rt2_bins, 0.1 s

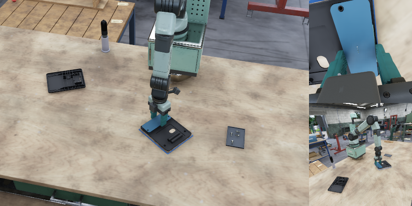R 397 -9 29, 0 1 -100, -58 -81 -1, 52. Camera 1547 169 1249, -71 -12 -69, -20 98 3

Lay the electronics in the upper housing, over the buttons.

0 128 128 128 128 129 128 73
